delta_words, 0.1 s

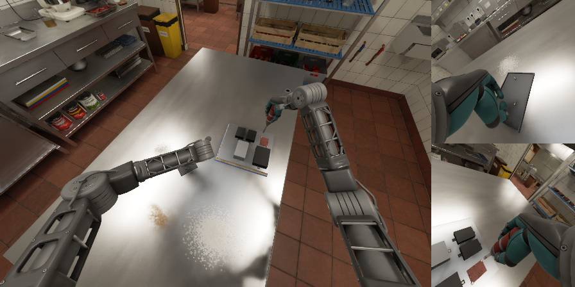R 262 514 466, -1 100 -4, -20 4 98, 27, tips 16 24 124, 24 65 125, 7 66 125, -10 44 56. L -149 683 303, -1 100 0, 98 1 -20, 1, tips 18 -35 106, 18 -59 107, 7 -44 74, -10 -40 66. Base. Head 0 58. Camera 1476, 0 85 52, 100 0 0

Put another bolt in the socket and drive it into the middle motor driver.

R up 1 close 15t502531489i498486495m500486495 L right 2 down 11 away 9 close 1t500500500i500500500m500500500r500500500
